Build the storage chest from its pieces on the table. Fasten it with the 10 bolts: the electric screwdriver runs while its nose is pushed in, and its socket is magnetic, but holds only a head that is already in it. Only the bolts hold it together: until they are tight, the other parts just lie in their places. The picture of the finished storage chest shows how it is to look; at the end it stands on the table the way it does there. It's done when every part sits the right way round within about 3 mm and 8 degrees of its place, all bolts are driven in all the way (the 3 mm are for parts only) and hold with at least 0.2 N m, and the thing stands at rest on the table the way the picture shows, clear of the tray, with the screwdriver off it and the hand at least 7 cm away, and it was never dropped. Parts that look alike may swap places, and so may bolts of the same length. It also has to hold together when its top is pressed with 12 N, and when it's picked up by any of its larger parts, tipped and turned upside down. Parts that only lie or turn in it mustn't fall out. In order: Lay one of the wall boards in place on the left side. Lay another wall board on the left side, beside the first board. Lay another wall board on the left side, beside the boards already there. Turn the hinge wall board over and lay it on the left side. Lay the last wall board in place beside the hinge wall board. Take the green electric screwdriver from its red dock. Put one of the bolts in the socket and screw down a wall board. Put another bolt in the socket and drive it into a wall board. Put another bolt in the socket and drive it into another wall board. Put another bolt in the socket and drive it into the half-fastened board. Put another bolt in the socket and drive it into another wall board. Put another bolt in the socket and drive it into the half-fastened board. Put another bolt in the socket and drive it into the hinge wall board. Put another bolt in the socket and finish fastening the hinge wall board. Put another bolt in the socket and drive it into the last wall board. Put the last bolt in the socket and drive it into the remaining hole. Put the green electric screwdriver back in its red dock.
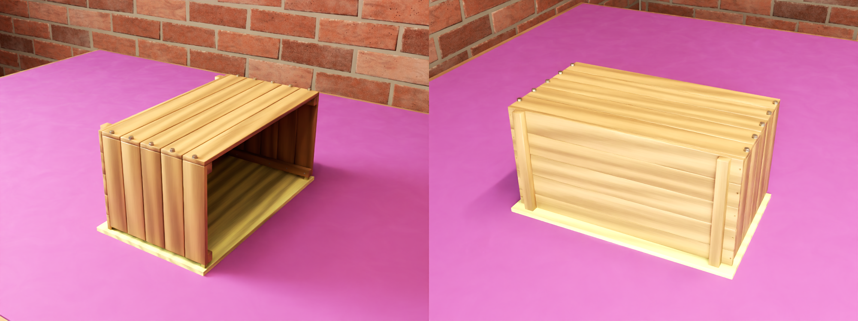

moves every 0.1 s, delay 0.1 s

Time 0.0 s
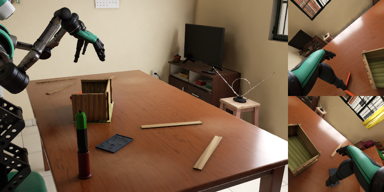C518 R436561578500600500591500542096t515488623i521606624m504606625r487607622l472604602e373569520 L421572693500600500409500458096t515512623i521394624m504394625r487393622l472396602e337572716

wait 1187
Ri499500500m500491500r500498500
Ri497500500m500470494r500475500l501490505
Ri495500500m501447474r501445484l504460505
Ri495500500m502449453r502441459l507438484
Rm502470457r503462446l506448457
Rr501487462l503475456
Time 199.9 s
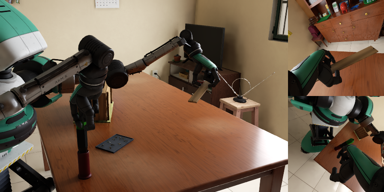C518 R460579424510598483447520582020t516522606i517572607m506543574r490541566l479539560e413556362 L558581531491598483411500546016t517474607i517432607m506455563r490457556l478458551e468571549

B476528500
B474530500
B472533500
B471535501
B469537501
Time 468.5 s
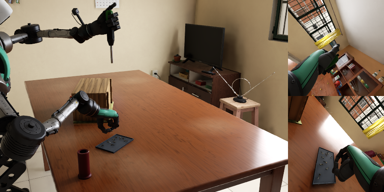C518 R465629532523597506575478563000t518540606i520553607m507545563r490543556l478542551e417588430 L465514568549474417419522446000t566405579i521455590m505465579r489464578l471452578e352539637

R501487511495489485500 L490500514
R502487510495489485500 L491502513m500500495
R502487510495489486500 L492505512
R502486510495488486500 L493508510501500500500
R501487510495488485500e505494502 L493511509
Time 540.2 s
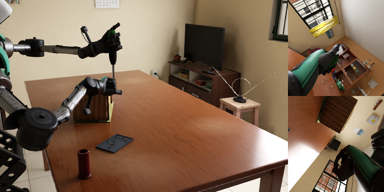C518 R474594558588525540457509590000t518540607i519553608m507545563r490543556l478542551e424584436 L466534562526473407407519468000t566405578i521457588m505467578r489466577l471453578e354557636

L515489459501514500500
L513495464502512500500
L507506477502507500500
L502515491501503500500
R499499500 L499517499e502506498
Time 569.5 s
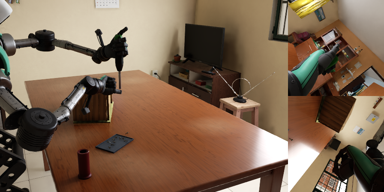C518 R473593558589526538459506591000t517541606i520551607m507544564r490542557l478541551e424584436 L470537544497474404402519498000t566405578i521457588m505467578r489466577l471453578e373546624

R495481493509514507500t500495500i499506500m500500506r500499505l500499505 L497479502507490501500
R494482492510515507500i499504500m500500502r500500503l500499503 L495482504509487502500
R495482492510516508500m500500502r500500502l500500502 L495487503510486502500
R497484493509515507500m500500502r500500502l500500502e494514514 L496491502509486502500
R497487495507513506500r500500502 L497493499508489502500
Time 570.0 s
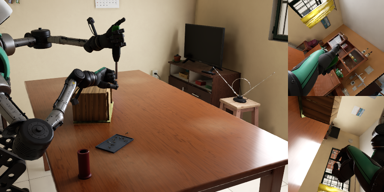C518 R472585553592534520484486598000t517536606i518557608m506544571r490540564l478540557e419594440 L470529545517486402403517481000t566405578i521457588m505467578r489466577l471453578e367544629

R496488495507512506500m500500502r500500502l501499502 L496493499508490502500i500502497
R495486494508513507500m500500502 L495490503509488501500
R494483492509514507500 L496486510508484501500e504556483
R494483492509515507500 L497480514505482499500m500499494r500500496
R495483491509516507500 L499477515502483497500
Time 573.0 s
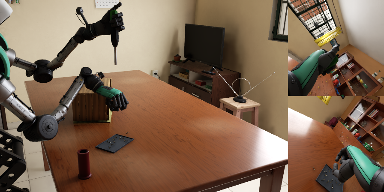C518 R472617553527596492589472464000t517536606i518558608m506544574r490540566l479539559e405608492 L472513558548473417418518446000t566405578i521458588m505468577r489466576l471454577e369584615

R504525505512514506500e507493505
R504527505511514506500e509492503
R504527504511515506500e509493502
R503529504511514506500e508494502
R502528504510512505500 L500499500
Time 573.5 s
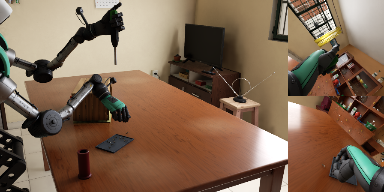C518 R474631557516598506577491437000t517536606i518558608m506544574r490540566l479539559e409605494 L472514558548473417418518446000t566405578i521458588m505468577r489466576l471454577e369584615

R501524502506508504500
R499519500503504502500
R499510500
hold
hold
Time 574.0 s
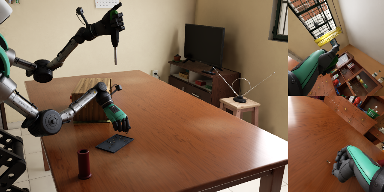C518 R474641558513598512571500429000t517536606i518558608m506544574r490540566l479539559e408605495 L472514558548473417418518446000t566405578i521458588m505468577r489466576l471454577e369583615

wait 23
R501501501e505498499
R504505504
R506508506e507493504
R506508508
R505507505e507493503
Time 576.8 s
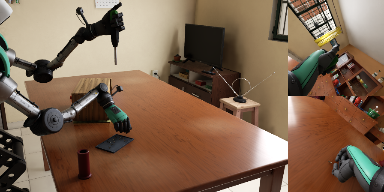C518 R476643559513598512571500430000t517536606i518558608m506544574r490540566l479539559e410603496 L472514558548473417418518446000t566405578i521458588m505468577r489466576l471454577e369584615

R501507503
R501506500e505497498
R500506501
R500504500
hold
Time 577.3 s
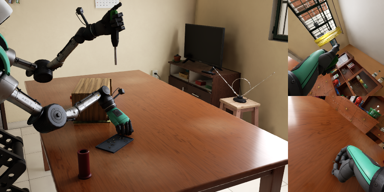C518 R477647561513598512571499429000t517536606i518558608m506544574r490540566l479539559e412601497 L472513558548473417418518446000t566405578i521458588m505468577r489466576l471454577e369583615

hold
hold
Rt500499501i500500501
hold
hold
hold
Rt500499502
hold
hold
hold
Rt500498501
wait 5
Rt500500501i500498500
Rt500504500i501495500
hold
Ri501495500
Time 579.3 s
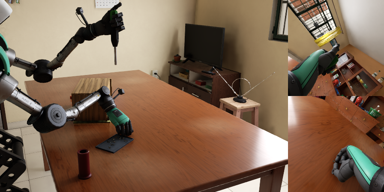C518 R477647561513598513571500430000t518538606i519556608m506544574r490540566l479539559e412601497 L472513558548473417418518446000t566405578i521458588m505468577r489466576l471454577e369584615

Rt500503500i500497500
Rt500500499i500499499
Rt500503498i500497498m500500497r500500498l500500498
Ri501496497r500500497
Rm500500497l501500497
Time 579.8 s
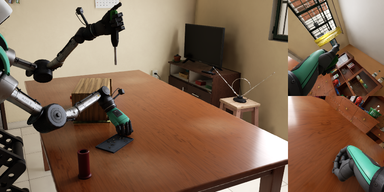C518 R477647561513598512571499430000t518540606i519553608m506544574r490540566l479539559e412601497 L472513558548473417418518446000t566405578i521458588m505468577r489466576l471454577e369584615

Rm500500497r500500497
Ri500496498m500500497r500500497l501501497
Rm500500497
Rm500500497r500500497l500500498
Rm500500497l500500498
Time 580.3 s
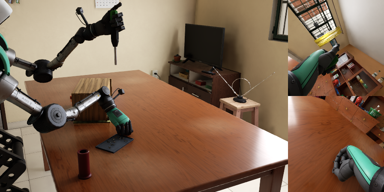C518 R477647561513598513571499430000t517540606i519553608m507544569r490540561l479540555e412601497 L472513558548473417418518446000t566405578i521458588m505468577r489466576l471454577e369583615

Rm500500497r500501497l500500498
Rm500500497
Rr500501498l500501499 L500499499
Rm500501498l500501499 L500500498500499500500
R499495499r499501499 L501500498500498500500
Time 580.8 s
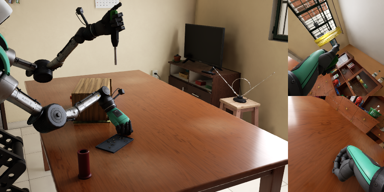C518 R477647561513598512571500430000t517540606i519553608m507544564r490541558l479540552e412601497 L472513558548473417418518446000t566405578i521458588m505468577r489466576l471454577e369584615

R499487499l500501499e505498496 L501500497501498500500
R499478499504499498500r500501499 L501499497501497500500e502503495
R500472499508497495500r500501499 L501500496501497500500
R498473498512497493500 L501500495500496501500
R497477498515496491500 L502501494500496501500
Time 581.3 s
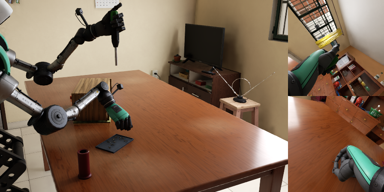C518 R477639561516597518572501431000t517540606i519553608m507545563r490542556l478542551e414601493 L473514557551472419420519443000t566405578i521458588m505468577r489466576l471454577e370586612

R497481498516496490500 L503500495501496500500
R497481497516496489500 L503501496501495500500
R497481496516496489500 L503501496500495500500
R496482497516496490500 L502501494500496500500
R496482497517495490500 L502499494501496500500m500499495e504504489
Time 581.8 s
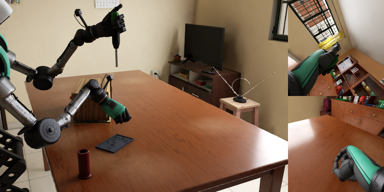C518 R476628561530584545578506437000t517540606i519552608m507545563r490542556l478542551e410608479 L475515555558472423425518437000t566405578i521458588m505468577r489466576l471454577e373591604

R497482498517495490500 L502499496501495501500e504502492
R497482497516496490500e493505472 L503500496500495501500e504501494
R497483498516496490500t501504498i501496498 L504500496500495500500i500502497e504500494
R497484498517496489500 L504500496500495500500
R497484497517496489500 L504501495501496500500l500501499e503500494
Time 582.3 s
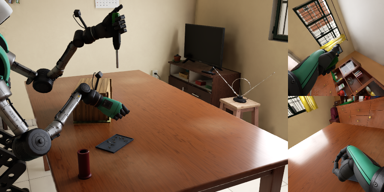C518 R475618561538561569584509446000t517540606i519552608m507545563r490542556l478542551e406612465 L477516553564472428430518431000t566405578i521458588m505468577r489466576l471454577e375592599

R497484498516496490500 L503501495501496501500e503499496
R499484499516495490500 L502501495501495501500r500500496e503499496
R499484499517495490500 L502500496500495500500m500499494e503499496
R498484499517496489500 L502501495500496500500
R499483499517496489500 L502500496500496500500e503498498
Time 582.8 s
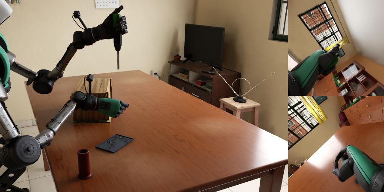C518 R474609561540531586589508456000t518540606i519552608m507545563r490542556l478542551e401613455 L479517551570472434436518425000t566405578i521458587m505468576r489467576l471455577e376592596

R499483500516496490500 L502500497501496501500
R499483500516496490500e471512509 L501499498501497501500l500501499e502497500
R498484500517496490500e458517521 L501500497
R498486499515496490500 L501500498500498500500
R498488499512497492500 L501500498
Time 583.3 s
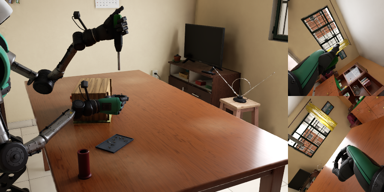C518 R474599561536497593593503464000t518540606i519552608m507545563r490542556l478542551e388618457 L480517550573473438440518422000t566405578i521459587m505468576r489467575l471455577e377592594

R499492499508499495500
R499497499504500498500
hold
hold
hold
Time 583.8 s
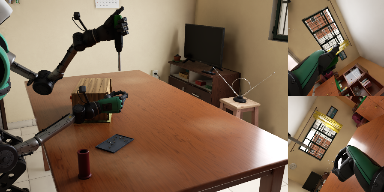C518 R473595561533483593594499467000t518540606i520552608m507545563r490542556l478542551e379621463 L481518550574472439441518421000t566405578i521459587m505468576r489467575l471455577e378593593

hold
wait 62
L499504499501503501500
L498510498501508501500e493500515
L498516498501513501500
L498520498501515500500e487498526
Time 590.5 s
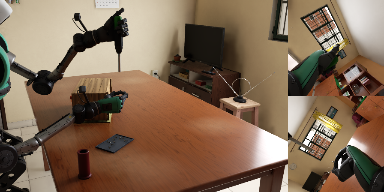C518 R473595560533483593594499467000t518540606i520552608m507545563r490542556l478542551e379621463 L480520549571473435437518424000t566405578i521459587m505468576r489467575l471455577e376593595

L497524498501515500500
L496527498500514501500
L497525499500509501500
L498522500501504500500
L499517499
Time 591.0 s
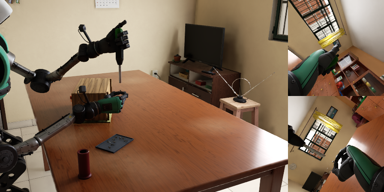C518 R473595561533483593594499467000t518540606i520552608m507545563r490542556l478542551e379621464 L478532548554472421422517440000t566405578i521459587m505468576r489467575l471455577e369594604

L499511499
L499505499
R499498500
hold
hold
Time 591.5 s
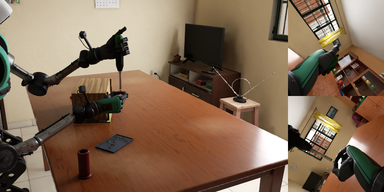C518 R473595561533483593594499467000t518540606i520552608m507545563r490542556l478542551e379621463 L478538548553473420421518441000t566405578i521459587m505468576r489467575l471455577e367597603

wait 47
L499500500
L499502500
L499503501
L500502501501497500500e499504496
R500499500 L501500501501495500500
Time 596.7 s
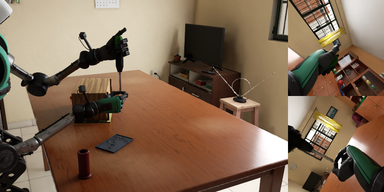C518 R473595561533483593594499467000t518540606i519552608m507545563r490542556l478542551e379621463 L478539548554473420421518441000t566405578i521459587m506468576r489467575l471455577e366598603

Rt501505498 L501499499500494500500
L500499499500496500500
L498500498501500501500
L497499498501505501500i500501497
L497500498500509500500
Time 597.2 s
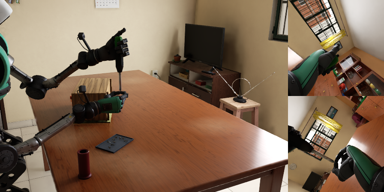C518 R473595560533483593594499467000t518540606i519552608m507545563r490542556l478542551e379621463 L478539548558473423424518437000t566405578i521459587m506468576r489467575l471455577e366600599

Rt501504498 L498500499500511500500
Rm500500501r500500501l500500501 L499500500500509501500
hold
L498499500500499500500
L499499499500496500500
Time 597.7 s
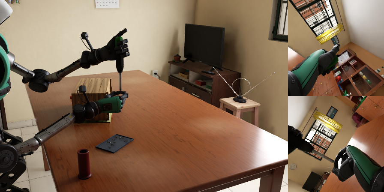C518 R473595561533483593594499467000t518540606i519552608m507545564r490542557l478542552e379621463 L477540547547473416417518447000t566405578i521459587m505468576r489467575l471455577e366594608

Rm500500499r500501499 L500499498500494500500
Rl500500499 L500499499500495500500
L500499500
L501498501
L500496501
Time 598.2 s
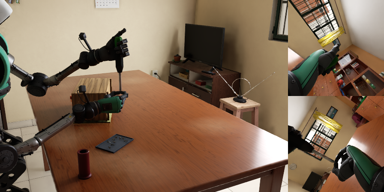C518 R473595561533483593594499467000t518540606i519552608m507545563r490543556l478542551e379621463 L478540547553473419421519442000t566405578i521459587m505468576r489467575l471455577e366598603

L499495500
hold
hold
hold
hold
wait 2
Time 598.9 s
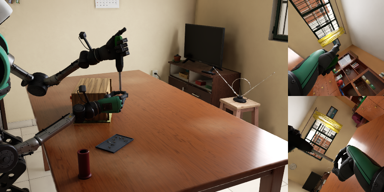C518 R473595561533483593594499467000t518540606i519552608m507545563r490543556l478542551e380621463 L478539548553473420421518442000t566405578i521459587m505468576r489467575l471455577e366598603

hold
hold
hold
hold
hold
hold
hold
hold
Rt501505497
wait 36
L500500500501499500500e500500501
L501501501501496500500
L502502502500494501500
L502500502500491501500
L502500502501490500500e499512478
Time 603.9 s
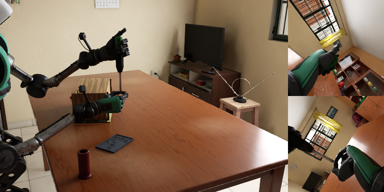C518 R473595561533483593594499467000t518540606i519552608m507545563r490543556l478542551e380621463 L479540548557473422424518438000t566405578i521459587m505468576r489467575l471455577e366600601

L502500501501489500500e499512475
hold
L498499498500501500500
L496499497500507500500
L496499497501510501500
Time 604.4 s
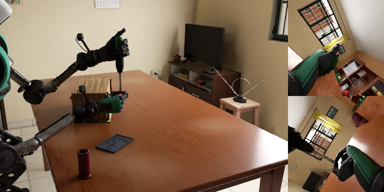C518 R473595560533483593594499466000t518540606i519552608m507545563r490543556l478542551e380621463 L480540549565473429431518430000t566405578i521459587m505468576r489467575l471455577e366604592

L496499498501511501500
L497499499500512500500
L497499499500512500500
L497499500500511501500
hold
